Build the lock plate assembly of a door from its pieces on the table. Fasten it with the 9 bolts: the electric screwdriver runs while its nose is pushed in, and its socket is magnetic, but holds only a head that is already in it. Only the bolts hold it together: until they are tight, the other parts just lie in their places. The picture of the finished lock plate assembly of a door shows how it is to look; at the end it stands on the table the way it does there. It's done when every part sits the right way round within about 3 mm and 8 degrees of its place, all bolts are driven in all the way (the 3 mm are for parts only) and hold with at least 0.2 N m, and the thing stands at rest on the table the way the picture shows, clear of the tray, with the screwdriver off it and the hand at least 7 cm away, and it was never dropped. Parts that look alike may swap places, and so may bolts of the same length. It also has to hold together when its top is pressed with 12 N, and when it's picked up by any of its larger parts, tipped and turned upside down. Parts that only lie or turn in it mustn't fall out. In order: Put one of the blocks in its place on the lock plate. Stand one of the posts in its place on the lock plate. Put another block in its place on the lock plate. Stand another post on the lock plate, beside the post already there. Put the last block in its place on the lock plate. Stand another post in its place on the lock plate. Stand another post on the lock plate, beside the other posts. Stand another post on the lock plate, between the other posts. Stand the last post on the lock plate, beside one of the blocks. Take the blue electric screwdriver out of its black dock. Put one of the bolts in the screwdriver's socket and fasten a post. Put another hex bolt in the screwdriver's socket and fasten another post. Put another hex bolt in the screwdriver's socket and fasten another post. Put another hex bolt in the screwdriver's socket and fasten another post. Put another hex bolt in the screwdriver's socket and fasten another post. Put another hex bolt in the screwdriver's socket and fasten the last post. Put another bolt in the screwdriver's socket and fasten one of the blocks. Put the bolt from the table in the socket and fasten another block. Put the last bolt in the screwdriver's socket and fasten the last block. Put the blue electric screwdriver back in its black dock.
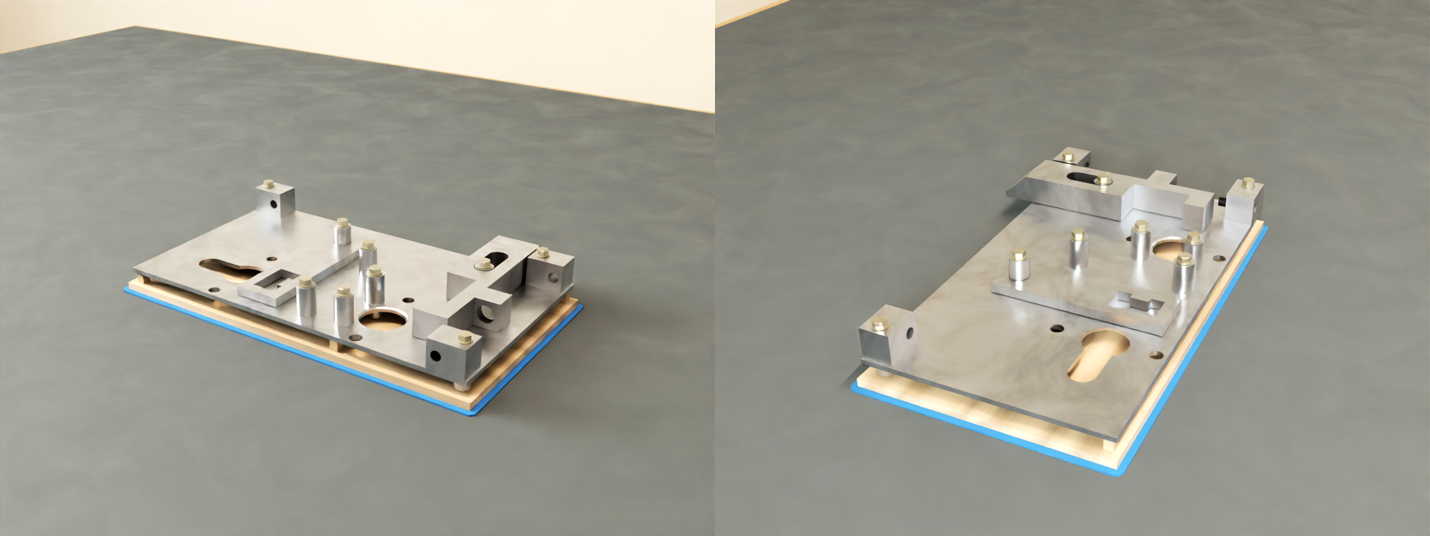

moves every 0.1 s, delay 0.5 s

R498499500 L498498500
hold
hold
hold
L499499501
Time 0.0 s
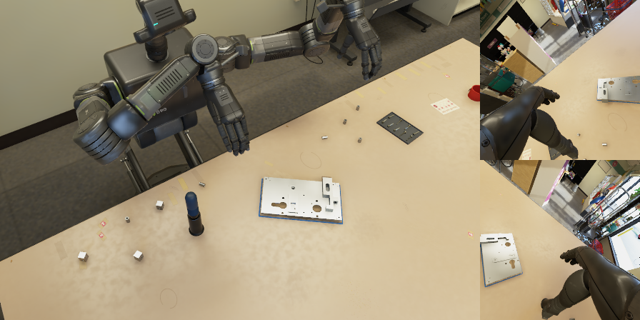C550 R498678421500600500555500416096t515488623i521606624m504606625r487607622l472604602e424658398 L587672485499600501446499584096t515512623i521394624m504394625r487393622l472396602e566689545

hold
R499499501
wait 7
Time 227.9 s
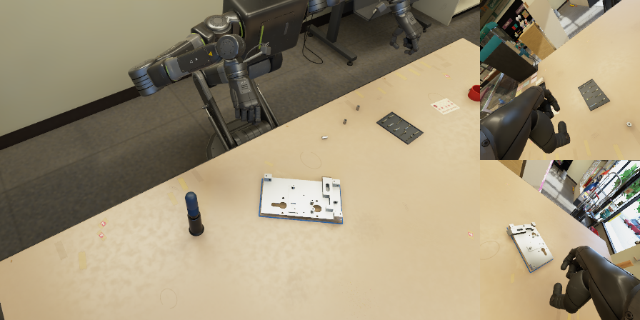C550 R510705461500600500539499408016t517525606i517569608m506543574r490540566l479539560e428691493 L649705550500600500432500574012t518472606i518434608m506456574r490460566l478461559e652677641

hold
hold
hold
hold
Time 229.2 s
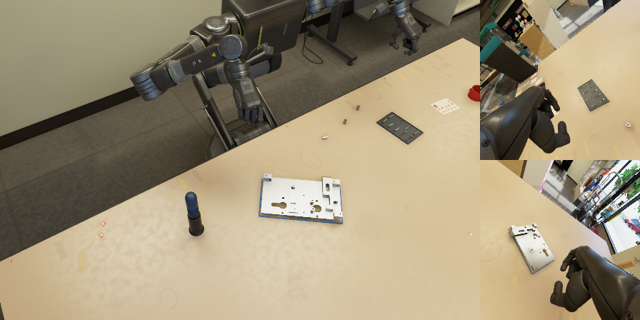C550 R515705463501600500538499408005t517532605i518562605m506543572r490541564l479539558e434692488 L649705549500600501432500574012t518472606i518434608m506456574r490460566l478461559e652678642

R548509523501503497500e543479487
R547513524501504497500e545481490
R545514524501504496500e546487493
R542520524501504495500
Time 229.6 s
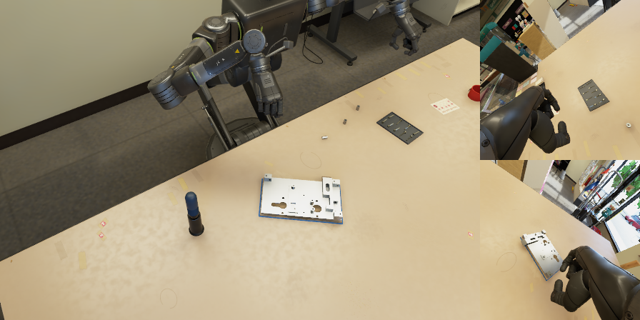C550 R534706472504600501536500407011t517529606i517566608m506543573r490540565l479539559e452690479 L649705549500600501432499574012t518472606i518434608m506456574r490460566l478461559e652677642

R540525523501504495500
R539528522501504495500
R536534520502504495500
R532539517502503496500e534521504
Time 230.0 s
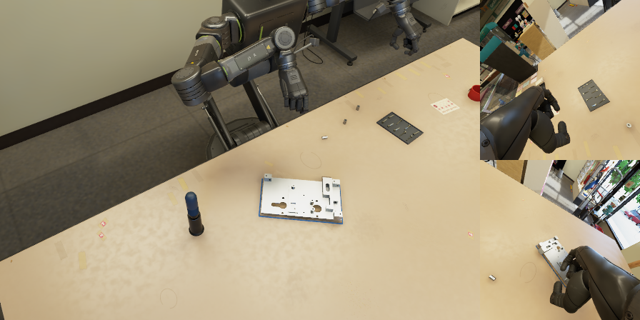C550 R554711482509600502531500405012t517528606i517567608m506544574r490540566l479539560e471682475 L650705549500600500432500574012t518472606i518434608m506456574r490460566l478461559e652677642

R525543513501503496500
R519547510500503496500
R511549507500502497500e511528505
R505546503500501498500
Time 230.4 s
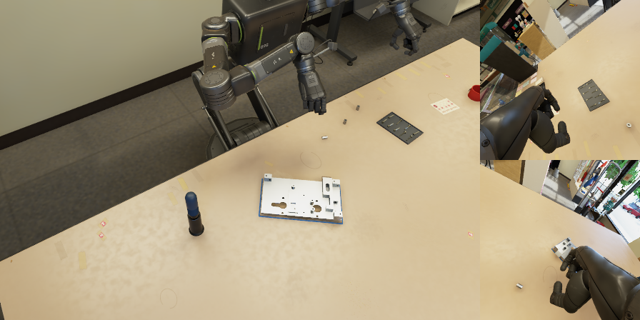C550 R570722490514599503526500403013t517528606i517567608m506544574r490540566l479539560e486686474 L650705549500600501432499574012t518472606i518434608m506456574r490460566l478461559e652678642

R502540501
R501534501500501499500
R500527501
R499521501e500509502
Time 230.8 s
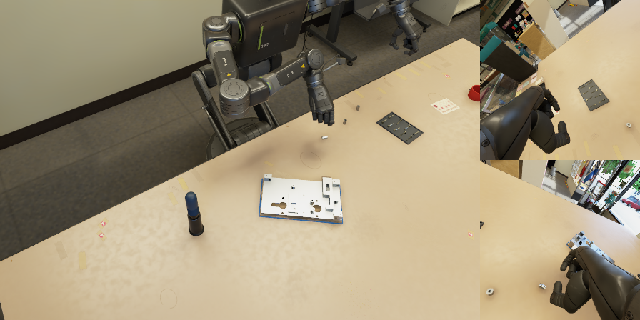C550 R581744496520598504521500402013t517528606i517567608m506544574r490540566l479539560e499699476 L650705549500600500432499574012t518472606i518434608m506456574r490460566l478461559e652677642

R499512500
hold
hold
hold
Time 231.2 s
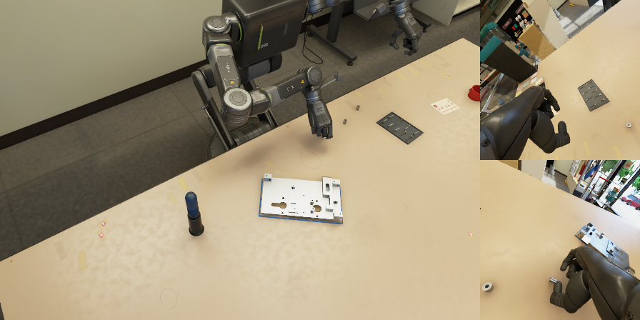C550 R582758496521598504520500402013t517528606i517567608m506544574r490540566l479539560e499707478 L649705549500600500432499574012t518472606i518434608m506456574r490460566l478461559e652677642

hold
hold
hold
hold
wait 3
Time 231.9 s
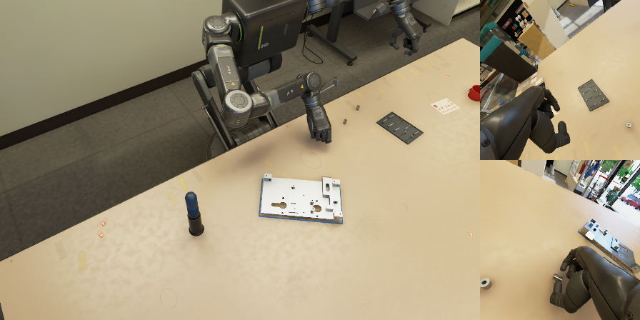C550 R582762496521598504520500402013t517528606i517567608m506544574r490540566l479539560e499709478 L650705549500600500432499574012t518472606i518434608m506456574r490460566l478461559e652677642

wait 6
R498502501500499500500
R497504501500498500500
R497505500
R498505500
R499504501
R499503501
R499502500
Rt500503500i500497500
